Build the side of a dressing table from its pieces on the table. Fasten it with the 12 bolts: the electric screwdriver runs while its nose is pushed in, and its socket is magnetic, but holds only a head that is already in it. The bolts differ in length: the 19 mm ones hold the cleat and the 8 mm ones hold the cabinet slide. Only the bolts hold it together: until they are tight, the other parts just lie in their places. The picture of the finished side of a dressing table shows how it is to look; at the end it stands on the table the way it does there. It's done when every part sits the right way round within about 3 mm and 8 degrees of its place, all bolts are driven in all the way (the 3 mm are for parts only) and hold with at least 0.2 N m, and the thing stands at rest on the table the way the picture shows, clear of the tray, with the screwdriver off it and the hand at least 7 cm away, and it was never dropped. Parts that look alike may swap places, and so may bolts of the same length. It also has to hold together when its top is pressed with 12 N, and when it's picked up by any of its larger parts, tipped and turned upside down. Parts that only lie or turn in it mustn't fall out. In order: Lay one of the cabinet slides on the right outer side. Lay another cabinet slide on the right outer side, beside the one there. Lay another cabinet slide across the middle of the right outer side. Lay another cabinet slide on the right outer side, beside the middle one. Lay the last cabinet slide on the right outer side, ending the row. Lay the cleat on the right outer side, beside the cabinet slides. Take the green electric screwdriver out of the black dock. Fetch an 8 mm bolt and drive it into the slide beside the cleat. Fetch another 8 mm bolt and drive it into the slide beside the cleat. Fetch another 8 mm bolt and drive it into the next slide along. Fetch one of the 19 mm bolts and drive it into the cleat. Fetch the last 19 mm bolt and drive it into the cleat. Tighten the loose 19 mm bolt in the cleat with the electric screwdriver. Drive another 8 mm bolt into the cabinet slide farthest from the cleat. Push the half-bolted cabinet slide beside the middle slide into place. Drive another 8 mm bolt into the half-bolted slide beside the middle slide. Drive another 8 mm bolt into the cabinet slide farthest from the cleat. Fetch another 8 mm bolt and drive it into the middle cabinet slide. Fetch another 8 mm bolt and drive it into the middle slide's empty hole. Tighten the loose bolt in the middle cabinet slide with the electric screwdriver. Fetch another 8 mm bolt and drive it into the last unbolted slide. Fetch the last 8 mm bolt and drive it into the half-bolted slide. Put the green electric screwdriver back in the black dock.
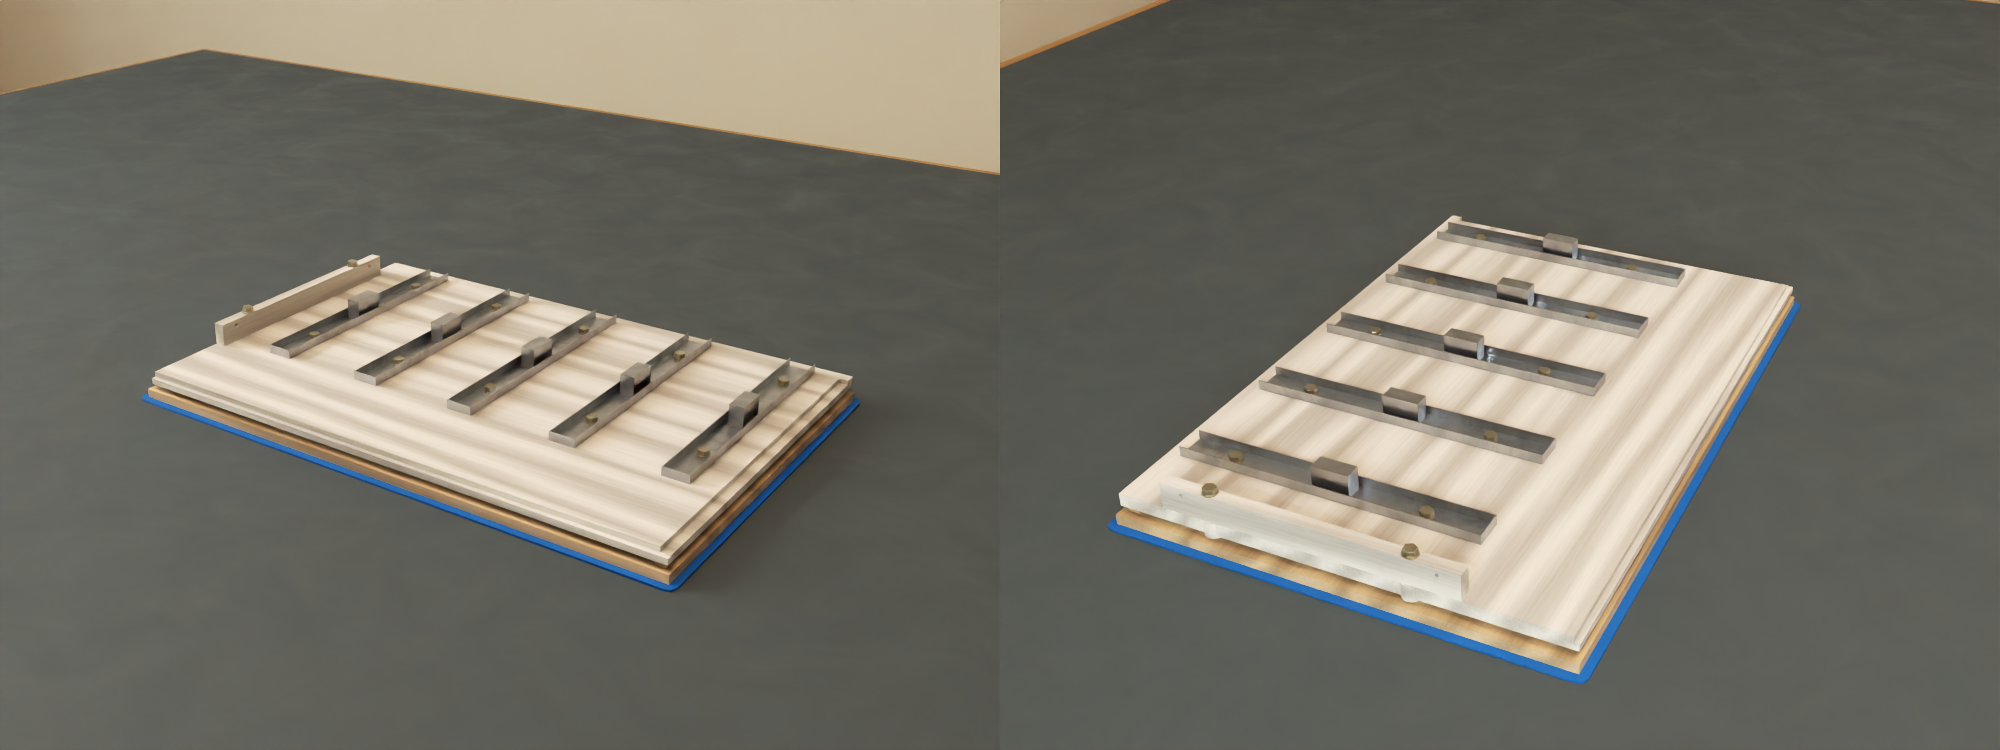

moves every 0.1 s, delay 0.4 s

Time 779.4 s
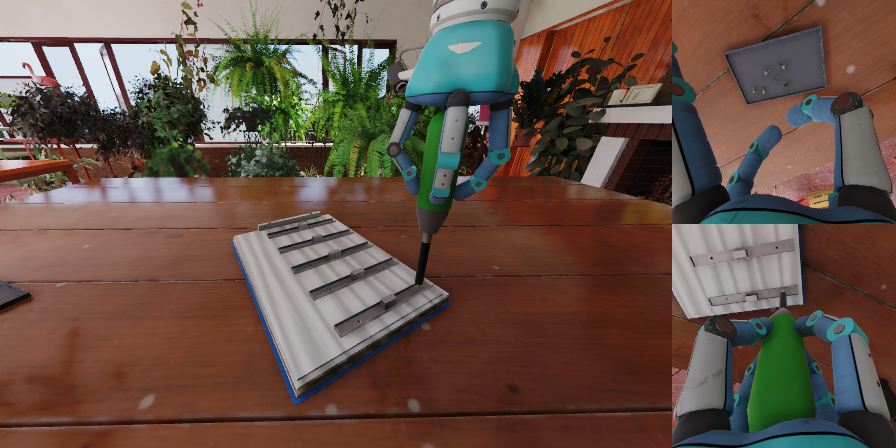C525 R524516306500600500594500466026t500479622i520500622m500519622r479500622e595457320 L376519301500600500598500521011t500512611i596500609m500488611r407500611e371456229 E476525

Ri459496465m502462470r539495468
Ri459496464m502462470r539495468
Ri459496465m502462470r539495468
Ri459496465m502462470r539495468
Ri459496465m502462470r539495468
R500498499i459496465m502462470r539495468
Ri459496465m502462470r539495468
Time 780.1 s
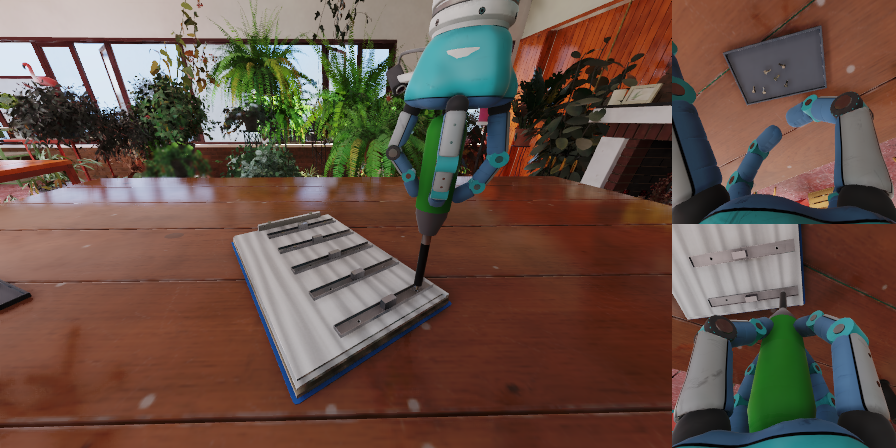C525 R524517306500600501594500466026t500479622i520500622m500519622r479500622e594457320 L376519301500600500598500521011t500512611i596500609m500488611r407500611e371456229 E476525

R500499500i459496465m502462470r539495468
R500501499i459496465m502462470r539495468
R500501499i459496465m502462470r539495468
Ri459496465m502462470r539495468
Ri459496465m502462470r539495468
Ri459496465m502462470r539495468
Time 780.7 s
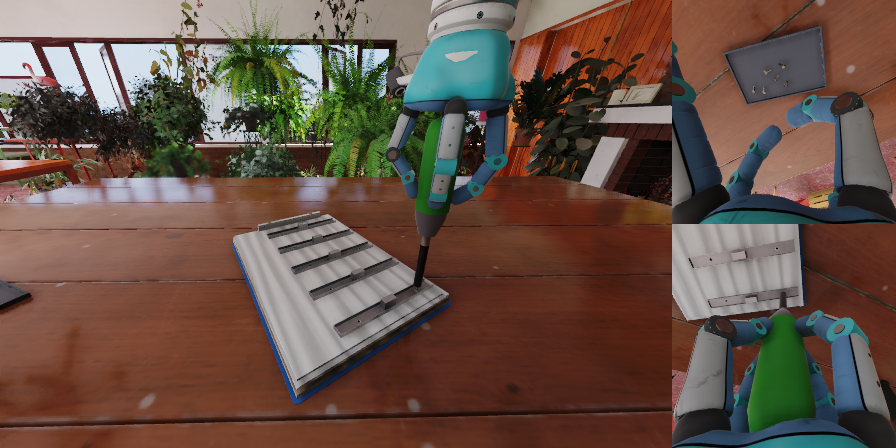C525 R524518306500600501594500466026t500479622i520500622m500519622r479500622e594458320 L376519301500600500598500521011t500512611i596500609m500488611r407500611e371456229 E476525

Ri459496465m502462470r539495468
Ri459496465m502462470r539495468
Ri459496465m502462470r539495468
Ri459496465m502462470r539495468
Ri459496465m502462470r539495468
Ri459496465m502462470r539495468
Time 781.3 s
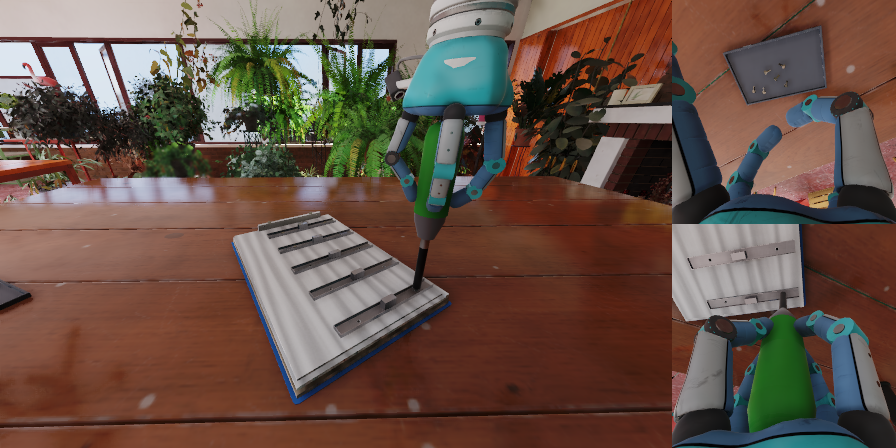C525 R524518306500600501594500466026t500479622i520500622m500519622r479500622e594458320 L376519301500600500598500521011t500512611i596500609m500488611r407500611e371456229 E476525

Ri459496465m502462470r539495468
Ri459496465m502462470r539495468
Ri459496465m502462470r539495468
Ri459496465m502462470r539495468
R501497498i459496465m502462470r539495468
Ri459496465m502462470r539495468
Ri459496465m502462470r539495468
Ri459496465m502462470r539495468
Ri459496465m502462470r539495468
Ri459496465m502462470r539495468
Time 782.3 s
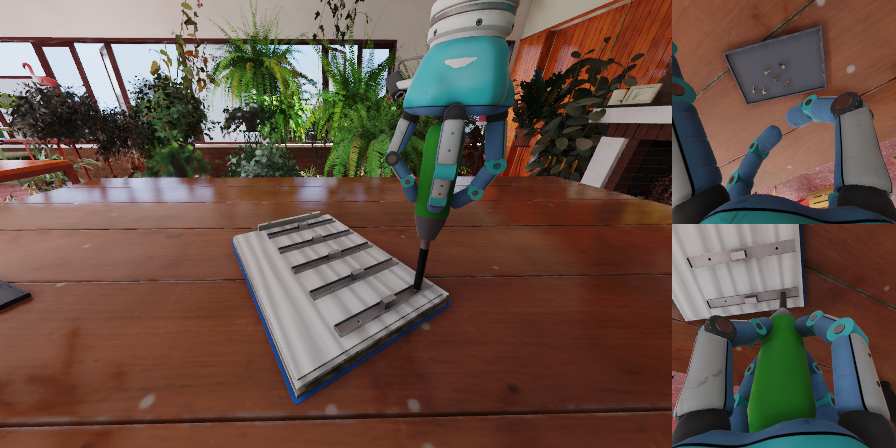C525 R524518306500600500594500466026t500479622i520500622m500519622r479500622e594458320 L376519301500600500598500521011t500512611i596500609m500488611r407500611e371456229 E476525

Ri459496465m502462470r539495468
Ri459496465m502462470r539495468
Ri459496465m502462470r539495468
Ri459496465m502462470r539495468
Ri459496465m502462470r539495468
R500498500i459496465m502462470r539495468
Ri459496465m502462470r539495468
Ri459496464m502462470r539495468
R500497499i459496465m502462470r539495468
Ri459496465m502462470r539495468
Ri459496465m502462470r539495468
Ri459496465m502462470r539495468
Ri459496465m502462470r539495468
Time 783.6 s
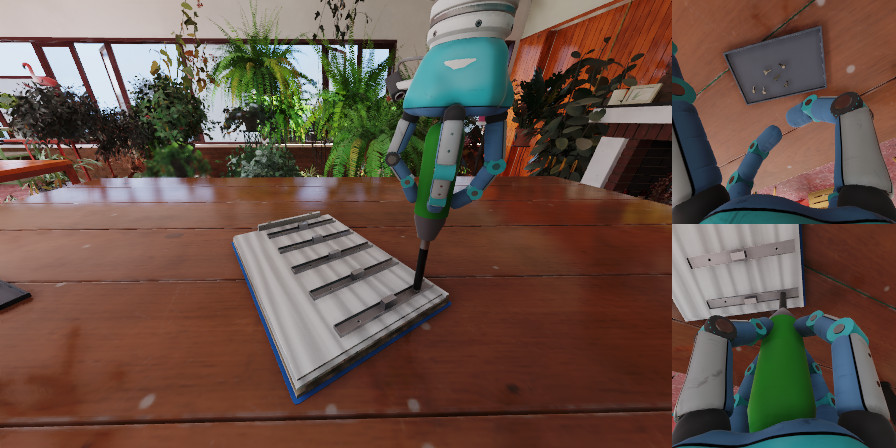C525 R524518306500600500594500466026t500479622i520500622m500519622r479500622e594458320 L376519301500600500598500521011t500512611i596500609m500488611r407500611e371456229 E476525

Ri459496465m502462470r539495468
Ri459496465m502462470r539495468
Ri459496465m502462470r539495468
R500499499i459496465m502462470r539495468
R500501499i459496465m502462470r539495468
R500502499i460496465m502462470r539495468
R500503499i460496465m502462470r539495468
Ri460496465m502462470r539495468
Ri460496466m502462470r539495468
R501501499i460496466m502462470r539495468
Ri460496466m502462470r539495468
